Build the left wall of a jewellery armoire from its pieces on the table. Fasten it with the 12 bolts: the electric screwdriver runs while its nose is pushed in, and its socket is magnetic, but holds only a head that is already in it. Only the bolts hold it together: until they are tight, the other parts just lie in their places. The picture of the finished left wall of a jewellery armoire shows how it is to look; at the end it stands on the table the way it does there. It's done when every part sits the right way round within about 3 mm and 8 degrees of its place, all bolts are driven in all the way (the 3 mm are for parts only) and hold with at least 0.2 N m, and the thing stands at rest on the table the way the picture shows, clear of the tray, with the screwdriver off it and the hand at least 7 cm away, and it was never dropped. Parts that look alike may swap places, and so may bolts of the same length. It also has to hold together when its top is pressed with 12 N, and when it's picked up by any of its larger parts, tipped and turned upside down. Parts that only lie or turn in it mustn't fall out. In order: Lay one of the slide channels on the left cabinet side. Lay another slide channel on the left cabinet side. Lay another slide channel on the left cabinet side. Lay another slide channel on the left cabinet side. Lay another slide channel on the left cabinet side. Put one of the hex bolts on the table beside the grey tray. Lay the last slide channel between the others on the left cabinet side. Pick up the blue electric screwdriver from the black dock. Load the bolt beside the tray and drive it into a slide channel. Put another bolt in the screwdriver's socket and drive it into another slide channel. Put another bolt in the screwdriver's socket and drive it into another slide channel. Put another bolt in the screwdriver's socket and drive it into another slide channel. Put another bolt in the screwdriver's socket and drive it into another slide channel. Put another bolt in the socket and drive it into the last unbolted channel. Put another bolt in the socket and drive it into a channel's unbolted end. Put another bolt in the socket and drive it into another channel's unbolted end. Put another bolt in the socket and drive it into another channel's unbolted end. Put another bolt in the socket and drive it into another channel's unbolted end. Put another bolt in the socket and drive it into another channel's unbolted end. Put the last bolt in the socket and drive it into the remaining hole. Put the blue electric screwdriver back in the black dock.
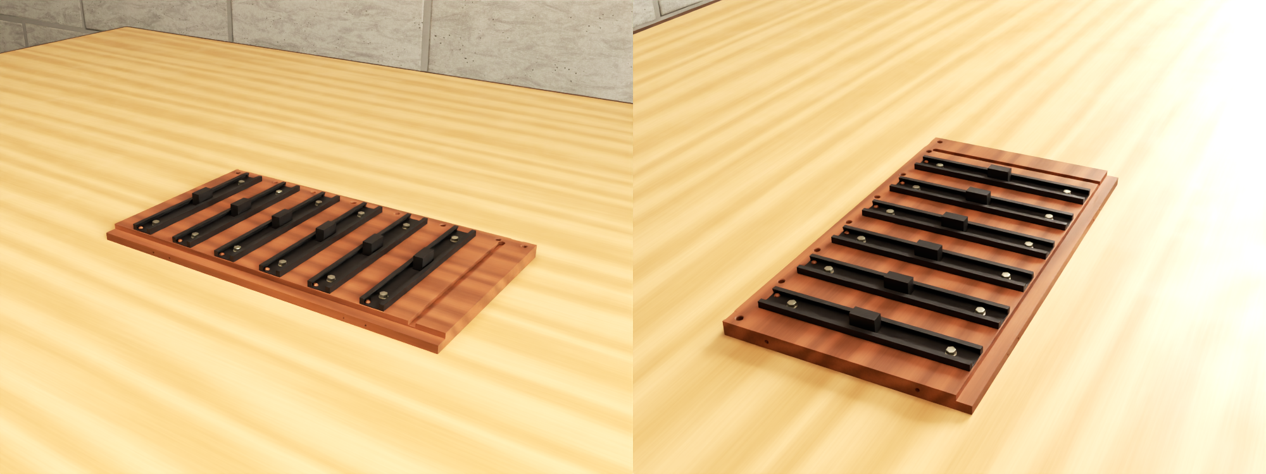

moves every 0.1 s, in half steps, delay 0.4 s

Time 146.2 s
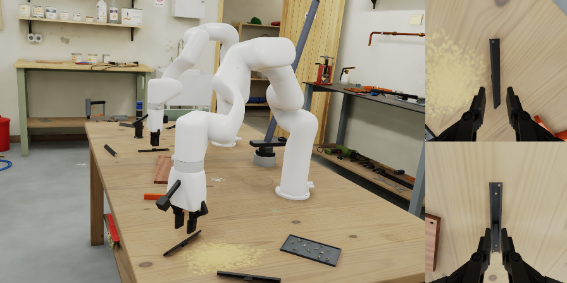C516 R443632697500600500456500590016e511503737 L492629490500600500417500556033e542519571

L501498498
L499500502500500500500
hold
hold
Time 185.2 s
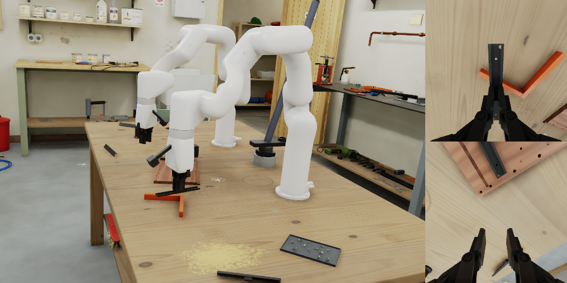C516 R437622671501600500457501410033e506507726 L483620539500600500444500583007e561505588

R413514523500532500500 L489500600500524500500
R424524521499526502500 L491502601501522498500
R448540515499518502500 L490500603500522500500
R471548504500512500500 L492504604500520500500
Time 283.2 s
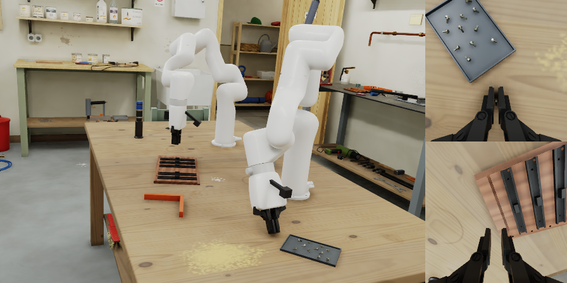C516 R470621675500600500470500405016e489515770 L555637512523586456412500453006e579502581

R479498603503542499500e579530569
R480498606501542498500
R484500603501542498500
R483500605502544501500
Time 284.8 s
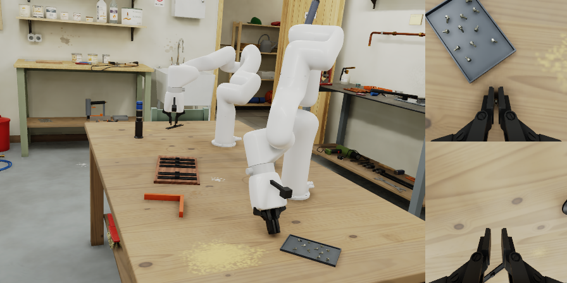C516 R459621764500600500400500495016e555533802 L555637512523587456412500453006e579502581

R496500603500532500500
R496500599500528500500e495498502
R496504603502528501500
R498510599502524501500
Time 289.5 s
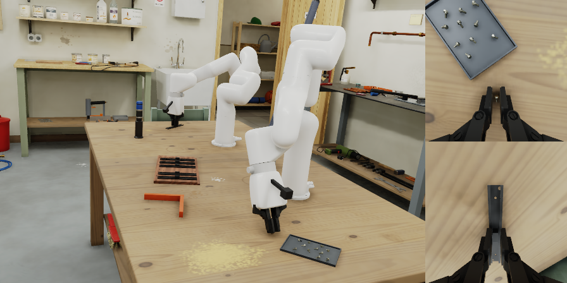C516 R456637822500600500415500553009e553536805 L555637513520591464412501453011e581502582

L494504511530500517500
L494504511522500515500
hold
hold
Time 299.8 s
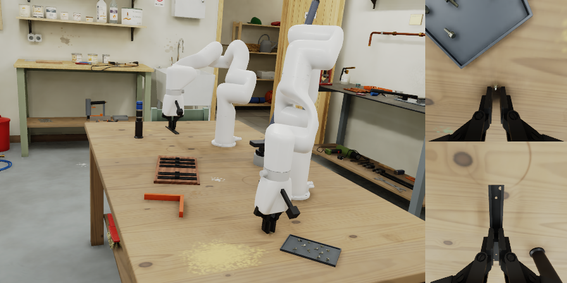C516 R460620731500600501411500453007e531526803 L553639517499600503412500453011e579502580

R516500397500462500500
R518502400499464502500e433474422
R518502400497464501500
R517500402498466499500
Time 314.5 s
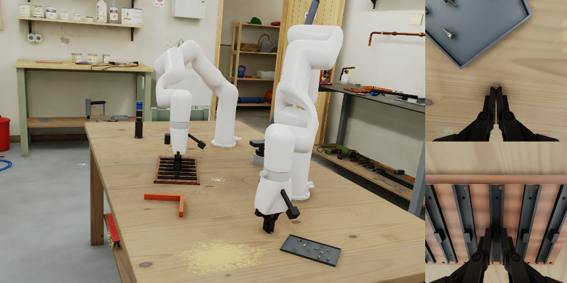C516 R476635628500600500508500400016e471531724 L552639517498600503412500453002e578502580

R500422500500522500500 L501502503500500500500
R497408501502528501500
R501400498500532500500
R503396499500538500500
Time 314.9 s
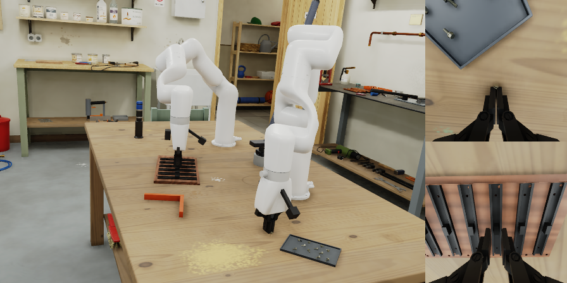C516 R476629628500600500505500400017e473528725 L552639517498600503412500453002e578502580

R499398504503542499500e542464513
R496394505503544499500
R488408521501546498500
R474430548500550500500
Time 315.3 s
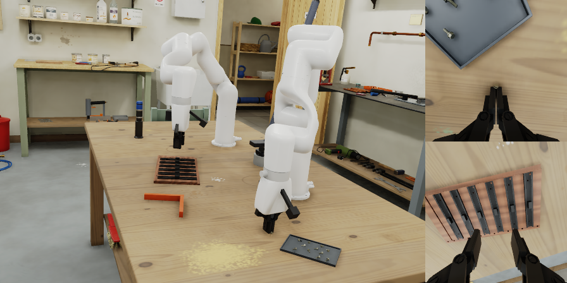C516 R476609627499600499483499401051e479520730 L552639517498600503412500453002e578502580

R463452572501552498500 L499502502
R459476587501554498500
R457494595503556499500
R457502595503556499500
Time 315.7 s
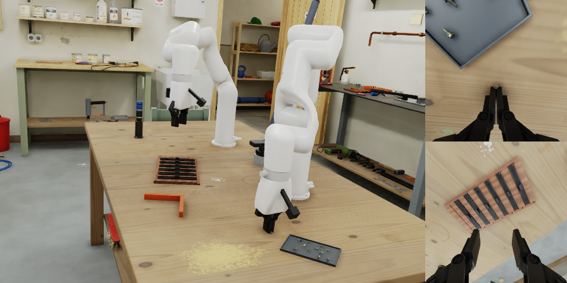C516 R474589631500600499452499412050e488512734 L552639517498600503412500453002e578502580

R453502593503556499500
R451504593503558499500
R453502593501560498500e500510570
R453500593501558498500
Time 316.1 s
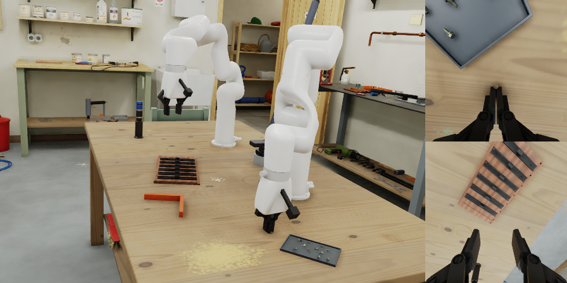C516 R466584649499600500421499438050e500505747 L552639517499600503412500453002e578502580

R453498593501558498500
R455498592503558499500e519510554
R455500592502558501500
R453500593502558501500
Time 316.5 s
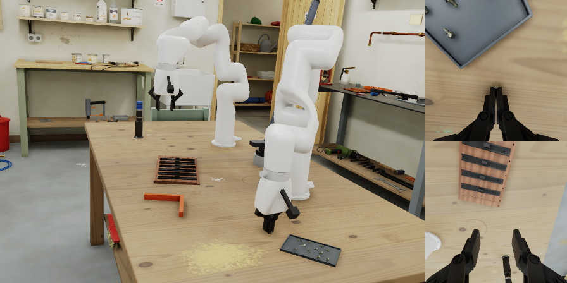C516 R456584668500600499403500477050e502506762 L552639517499600503412500453002e578502580

R455502594500556500500e529508538
R455500592500554500500
R455502594501552498500e526506527
R456498590500550500500
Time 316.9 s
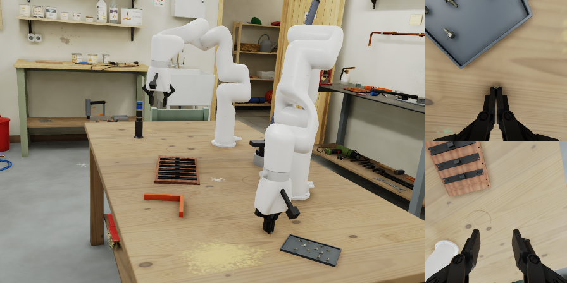C516 R447584685500600500401500514050e506509774 L552639517499600503412500453002e578502580

R452498595502550501500
R452496589502546501500e519500507
R452498589500542500500
R454500592500540500500
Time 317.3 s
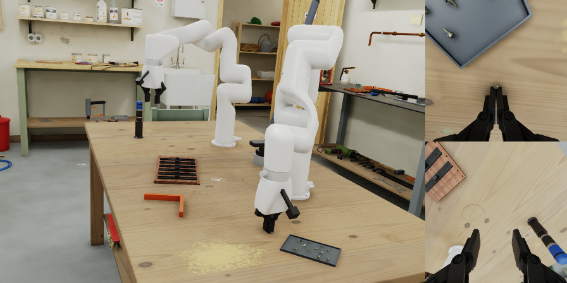C516 R437584708501600499417501556050e512510781 L552639517499600503412500453002e578502580

R457500589502536501500e508496496
R459502587502534501500
R462506580500528500500
R466508569500520500500
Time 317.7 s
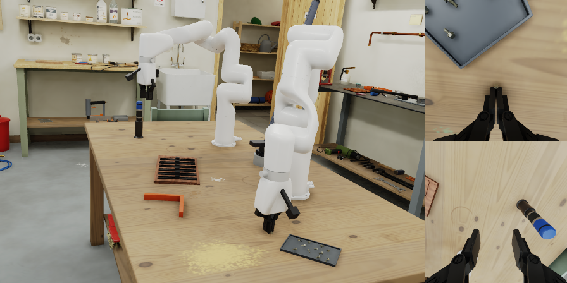C516 R428584725500600499438501578050e517511783 L552639517499600503412500453002e578502580

R475510551500512500500e492500499
R486514527
R494516511
R499510504502500501500
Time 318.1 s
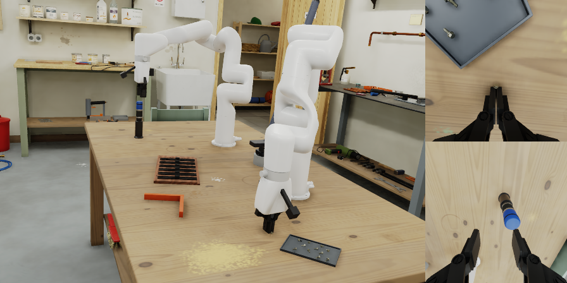C516 R418584746500600500461500592050e518510782 L552639517499600503412500453002e578502580

hold
hold
hold
hold
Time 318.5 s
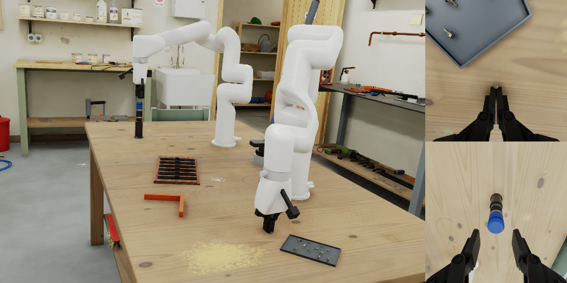C516 R416587751500600500464501593050e517510782 L552639517499600503412500453002e578502580

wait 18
R500508500
R500522500
R498542499
R496556499
R496558499e483506505
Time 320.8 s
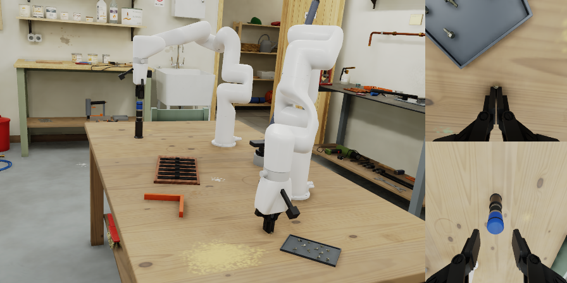C516 R415587751500600500464500593050e517510782 L552639517499600503412500453002e578502580

R500558500
R500546500
R501532498
R500518500
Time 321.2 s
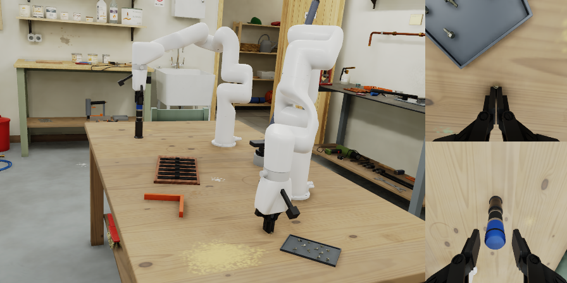C516 R415595751500600500464500593050e515510781 L552639517499600503412500453002e578502580

hold
hold
R499500502500500500460
R500500500500500500460
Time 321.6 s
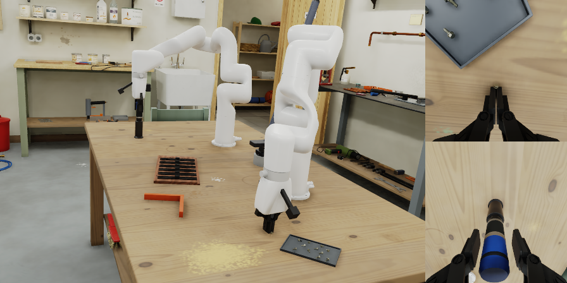C516 R415605751501600500464500593050e511511782 L552639517499600503412500453002e578502580

R500500500500500500460
R500498500500500500460
R500500500500500500467
hold
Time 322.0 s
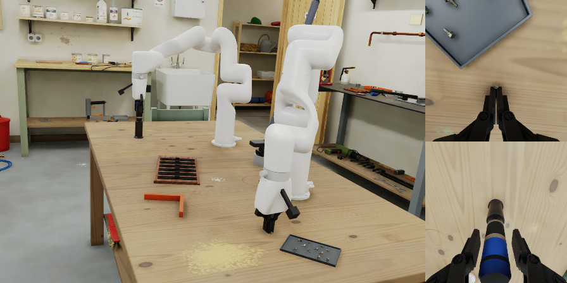C516 R415606751500600500464500593046e511511782 L552639517499600503412500453002e578502580

hold
hold
hold
hold
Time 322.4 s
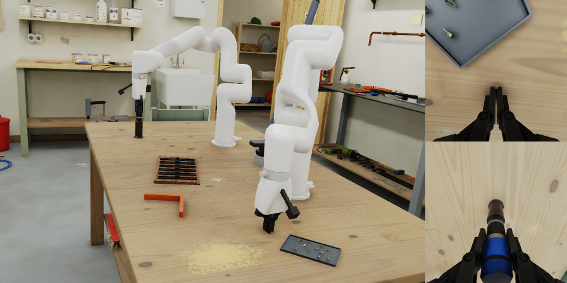C516 R415606751500600500464500593031e511511782 L552639517499600503412500453002e578502580

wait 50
R499494502 L500498500
R502480501 L502484501502502501500
R502460501 L499466502501510503500
R499436497 L491446507503532503500
R498420499 L481440523509554505500e572498535
R498406499 L467448537511572510500
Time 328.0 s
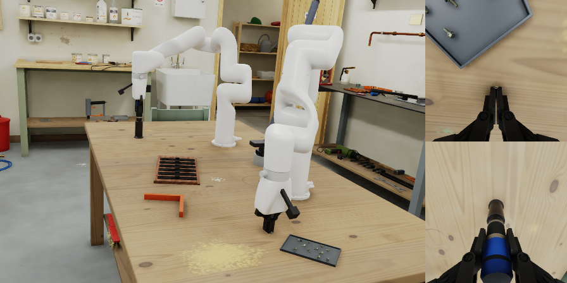C516 R415606751500600500464500593031e511511782 L552639517499600503412500453002e578502580

R503404491e515498501 L458466551512582513500
R518420464498502499500 L457482554512584515500
R533444440496504499500 L459490553510586519500
R543472418495506496500 L462496552510584521500
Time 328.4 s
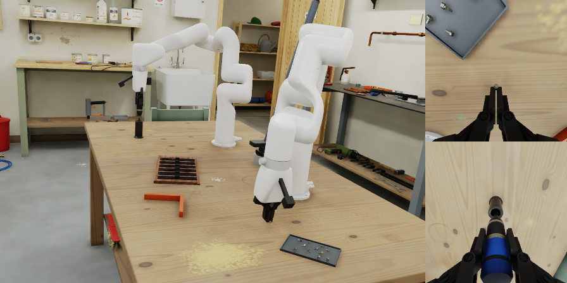C516 R415596751500600500464500593031e515510781 L551631519497600505405499468002e590501586

R547490413493508495500e506500500 L462496546508582524500
R552498404493510495500 L464496546507584526500
R551498408491512497500 L465494543507582528500
R550500410491510495500e501500503 L467496543506578530500
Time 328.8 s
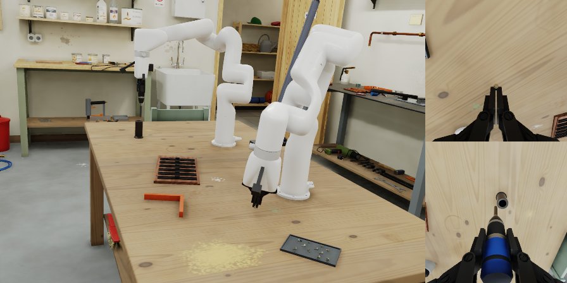C516 R419578744500600499465501594031e519509781 L542624530493598517407488533002e598502588

R551500412489512494500 L465496543505578532500
R552498410489512494500 L465494543505578534500e513506475
R550498410489514494500 L463492542501578537500
R551498408488514493500 L463494544501576539500
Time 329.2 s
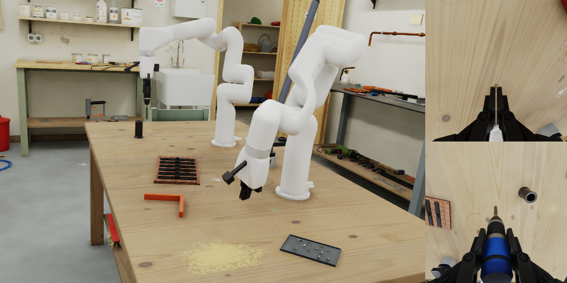C516 R428577727502600495472506596031e521509780 L536624539490596526440473575002e600503586

R552496406488516493500e493496491 L461496549502576541500
R550498405488516491500 L461494549501576545500
R549498407488516491500 L461492549499574544500
R551500408488516491500e490494481 L458490555498572546500
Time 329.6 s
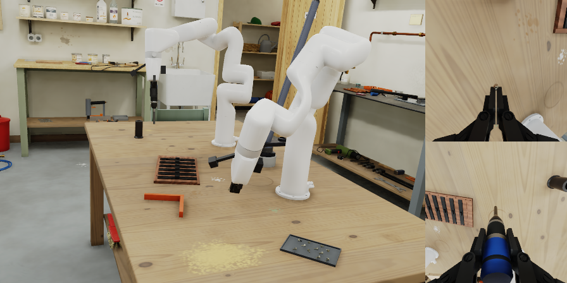C516 R440577706506599486482515597031e521508780 L527622549485591538506463593002e602504581

R551498408488516491500 L455490558498566546500
R551500408487514489500 L457492554498554540500
R551504408487514489500 L461494548498540529500
R549504412488516491500e489492471 L473496533498522516500
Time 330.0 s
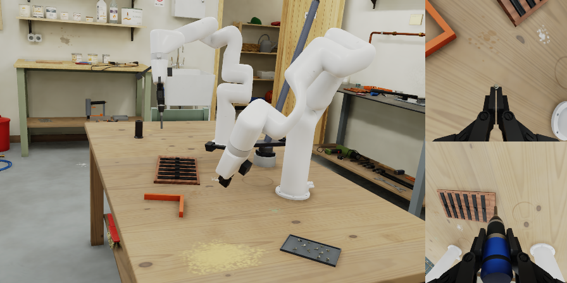C516 R449577688509597479493522597031e519507776 L520621558482587546558471576002e604506574

R552502410488516491500 L482496521
R550502410489514490500 L492498510501502503500
R548502409489514490500
R547502407489514490500
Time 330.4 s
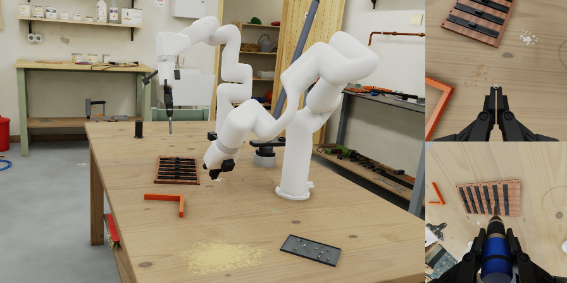C516 R460577668513594470506530595031e517505770 L511620570479581554591495542002e605509565

R545502408489512490500
R545502408491512490500
R549502407490512492500
R548504411490510492500
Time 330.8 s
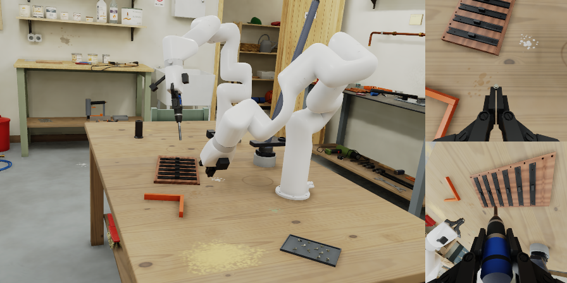C516 R472579646516590460520536591031e516503760 L508619574479580556593500536002e605510563

R546504408492510493500
R546500410492508493500
R546502415494506493500
R535514434495506496500
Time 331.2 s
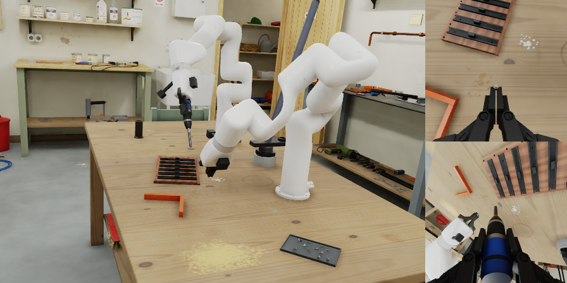C516 R481580629519587454530539587031e518501746 L508619574479580556593500536002e605510563

R524522451495504496500
R512522466e518510464
R504514482
R501506492
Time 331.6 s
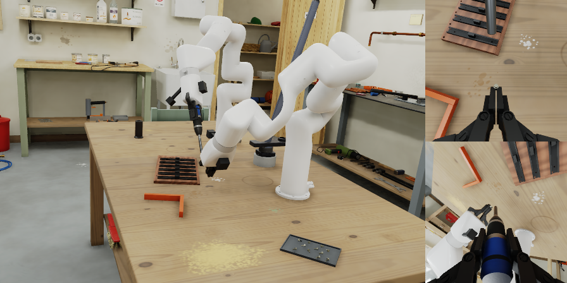C516 R493581608521583449538541583031e523503731 L508619574479580556593500536002e605510563

hold
hold
hold
hold
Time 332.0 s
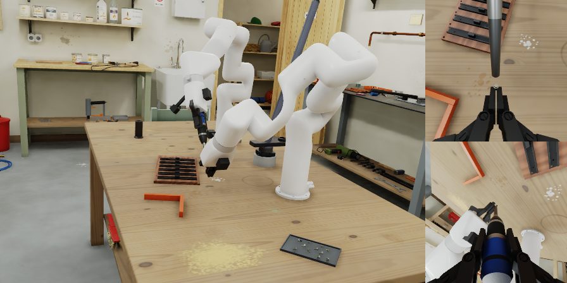C516 R497586600522582447541542581031e526505723 L508619574479580556593500536002e605510563

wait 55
R500500500
R504508495
R507516492
R507516492
R500508494 L500498500
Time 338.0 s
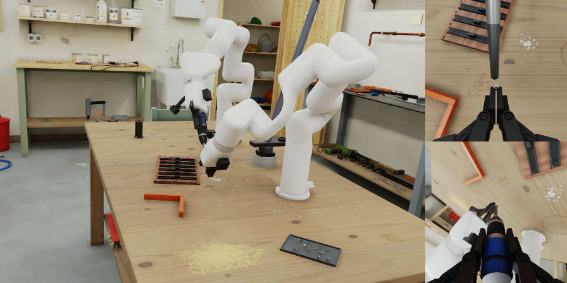C516 R497586600522582447541542581031e526505723 L508619574479580556593500536002e605510563

hold
R503502497
hold
R501500498
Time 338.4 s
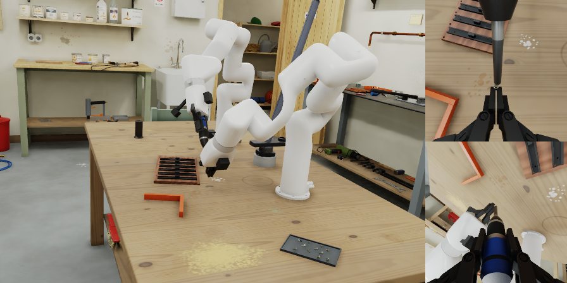C516 R498589599522582447541542581031e527506721 L508619574479580556593500536002e605510563

R501500498
hold
hold
R501500498
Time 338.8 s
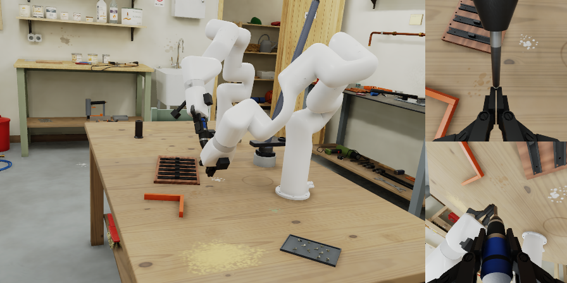C516 R498590598522582447540542581031e527506720 L508619574479580556593500536002e605510563

hold
hold
hold
hold
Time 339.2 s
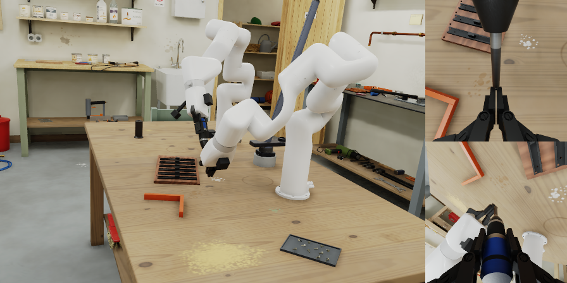C516 R498590598522582446541542581031e527506720 L508619574479580556593500536002e605510563

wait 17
R500500500499498502500
R500502500497488508500
R501502498492476516500
R501504496487456529500
R501502496485438541500
R500502496481424551500
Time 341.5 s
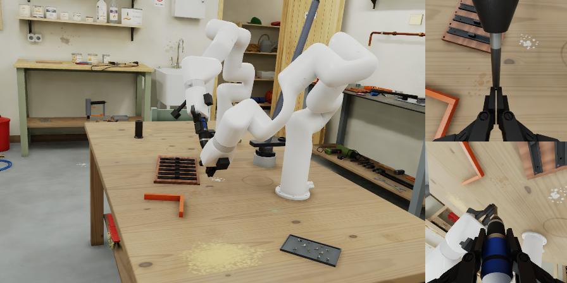C516 R498590598522582447540543581031e527506719 L508619574479580555593500536002e605510563

R500502496478418554500
R501502496478418554500
R501500496480422550500 L499498502
R503502497481430546500
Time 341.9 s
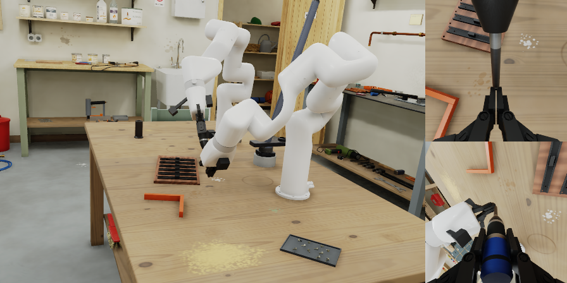C516 R498589597521582447496555584031e527506719 L508619574479581555593500536002e605510563

R501500498484442537500
R501500498494474517500
R500500500501506496500
R500500500503512492500
